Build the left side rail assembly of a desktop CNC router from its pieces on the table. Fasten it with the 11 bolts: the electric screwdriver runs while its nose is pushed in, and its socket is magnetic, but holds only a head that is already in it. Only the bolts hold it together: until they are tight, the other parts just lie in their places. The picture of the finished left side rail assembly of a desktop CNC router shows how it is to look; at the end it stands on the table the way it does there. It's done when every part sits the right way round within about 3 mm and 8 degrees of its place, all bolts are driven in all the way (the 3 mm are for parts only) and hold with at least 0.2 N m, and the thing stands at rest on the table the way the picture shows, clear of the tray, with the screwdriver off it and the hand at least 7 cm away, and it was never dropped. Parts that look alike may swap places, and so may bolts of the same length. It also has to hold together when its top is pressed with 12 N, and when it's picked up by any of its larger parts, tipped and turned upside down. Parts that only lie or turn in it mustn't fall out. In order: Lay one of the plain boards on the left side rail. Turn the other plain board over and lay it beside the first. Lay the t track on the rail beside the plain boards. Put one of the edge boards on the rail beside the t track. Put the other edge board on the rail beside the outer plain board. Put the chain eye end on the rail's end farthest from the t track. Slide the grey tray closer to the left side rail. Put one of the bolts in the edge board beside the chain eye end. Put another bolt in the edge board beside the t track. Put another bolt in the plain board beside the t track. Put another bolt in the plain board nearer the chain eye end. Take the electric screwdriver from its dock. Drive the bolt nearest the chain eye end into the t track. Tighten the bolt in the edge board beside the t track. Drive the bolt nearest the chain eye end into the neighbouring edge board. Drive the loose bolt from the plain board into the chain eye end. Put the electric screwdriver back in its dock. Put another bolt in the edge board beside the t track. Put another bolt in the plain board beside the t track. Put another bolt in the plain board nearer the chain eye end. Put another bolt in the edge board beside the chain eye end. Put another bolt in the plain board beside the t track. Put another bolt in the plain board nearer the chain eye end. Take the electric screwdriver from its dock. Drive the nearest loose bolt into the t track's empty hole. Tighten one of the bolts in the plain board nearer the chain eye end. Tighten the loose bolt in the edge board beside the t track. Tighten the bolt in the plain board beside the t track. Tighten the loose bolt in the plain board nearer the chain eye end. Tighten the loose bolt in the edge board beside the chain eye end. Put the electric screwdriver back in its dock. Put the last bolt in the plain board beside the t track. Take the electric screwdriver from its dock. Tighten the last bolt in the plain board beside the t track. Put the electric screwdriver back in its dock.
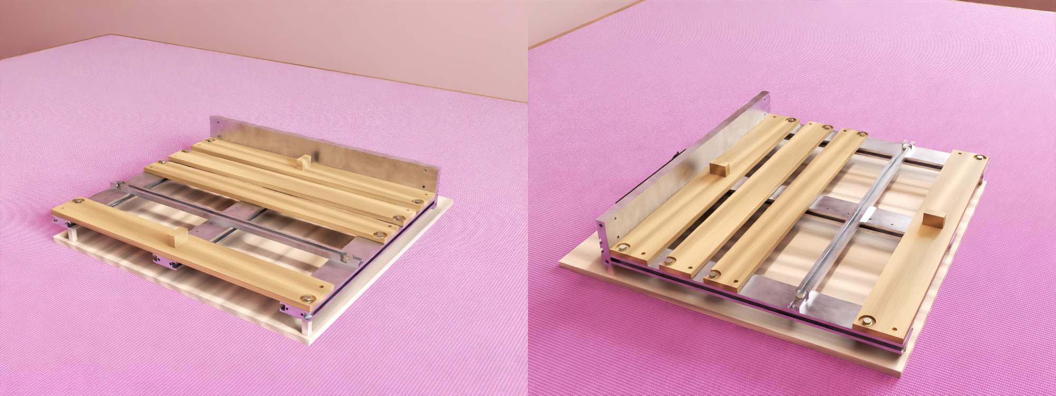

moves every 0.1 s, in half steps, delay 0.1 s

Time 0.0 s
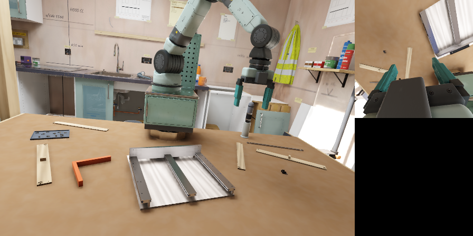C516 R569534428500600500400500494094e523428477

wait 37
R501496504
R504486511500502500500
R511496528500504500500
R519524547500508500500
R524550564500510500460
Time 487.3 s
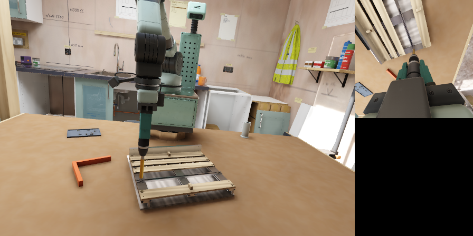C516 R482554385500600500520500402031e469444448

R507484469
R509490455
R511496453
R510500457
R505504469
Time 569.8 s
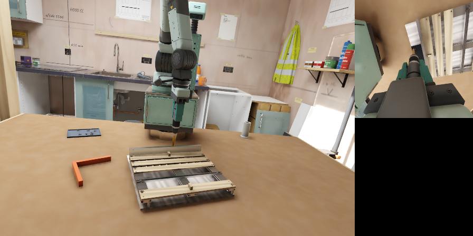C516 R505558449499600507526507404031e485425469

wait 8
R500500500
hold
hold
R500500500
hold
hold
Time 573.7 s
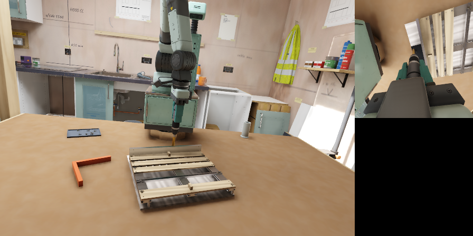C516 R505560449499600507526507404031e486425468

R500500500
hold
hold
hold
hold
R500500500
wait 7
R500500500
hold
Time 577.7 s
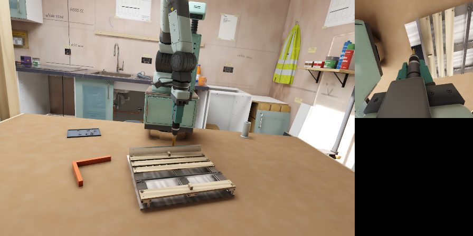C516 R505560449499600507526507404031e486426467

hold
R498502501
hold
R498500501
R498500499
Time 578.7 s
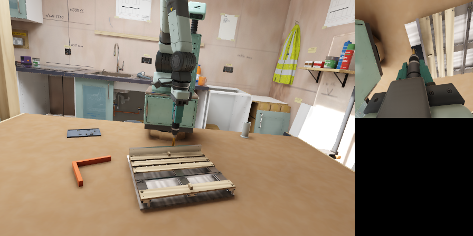C516 R505560448499600507526507404031e486426467

hold
hold
R502500501
hold
R501500504
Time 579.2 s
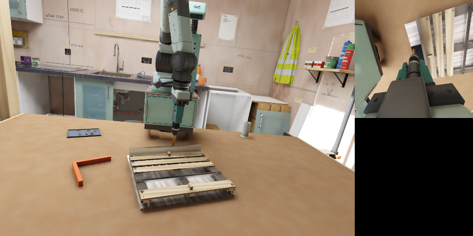C516 R505560449499600507526507404031e486426467

R501500504
hold
hold
hold
hold
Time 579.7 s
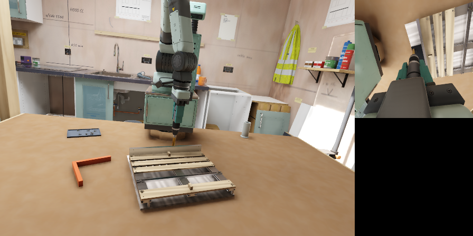C516 R505560449498600506526507404031e487425468

hold
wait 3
R500504500
R499506498
hold
R498504501
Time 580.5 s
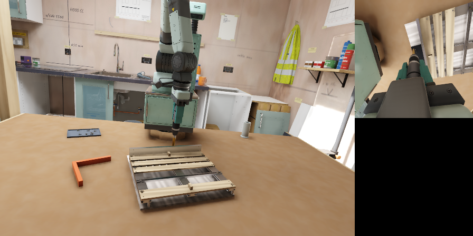C516 R505561449499600507526507404031e487426467

R498506501
hold
hold
R500504500
R500506500
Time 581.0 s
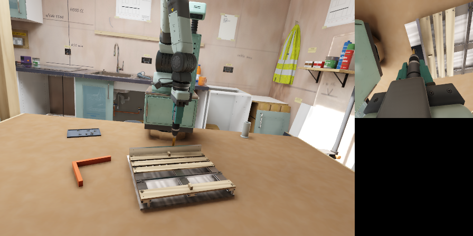C516 R505561449499600507526507404031e487426467

hold
hold
hold
R500506500
hold
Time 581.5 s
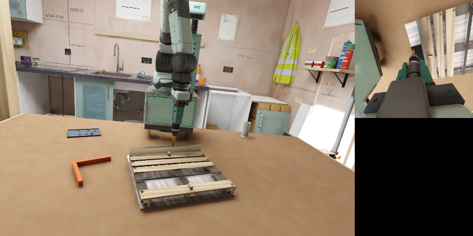C516 R505561449499600507526507404031e487426466

hold
hold
R500506500
hold
hold
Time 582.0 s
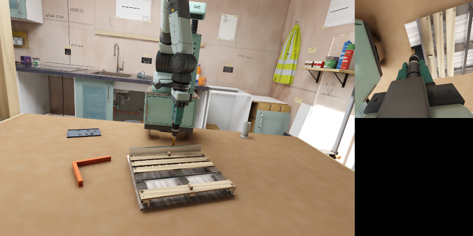C516 R505562449499600507526507404031e487426466

hold
hold
R500506500
hold
hold
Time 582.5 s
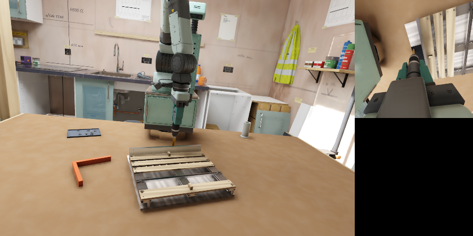C516 R505562449499600507526507404031e487427466

hold
R500506500
hold
hold
hold
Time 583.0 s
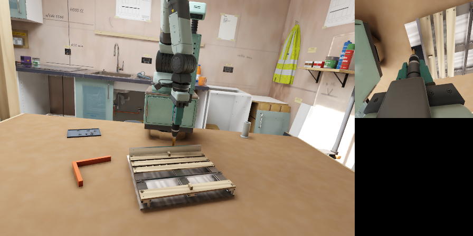C516 R505562449499600507526507404031e487427466

R501506502
hold
hold
hold
R500506500
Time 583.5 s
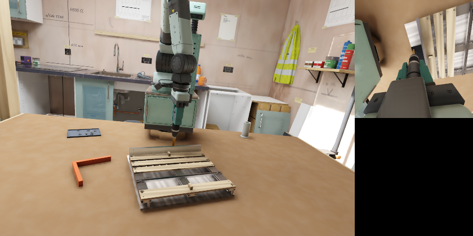C516 R505562449499600507526507404031e487427466

hold
hold
hold
hold
hold
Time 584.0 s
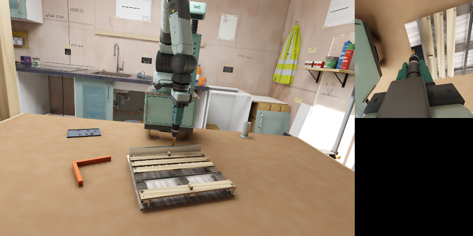C516 R505562449499600507526507404031e487427465

hold
Re493506492
hold
R500502500
R500498500
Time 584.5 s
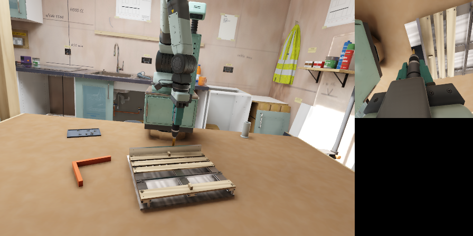C516 R505562449499600507526507404031e486427465

R500494500
R500492500
R500492500
R500490500
R500492500
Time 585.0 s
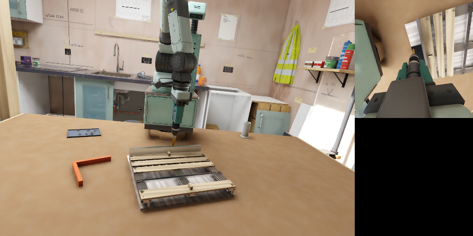C516 R505560449499600507526507404031e485426467

R500494500
R500496500
R500496500
hold
hold
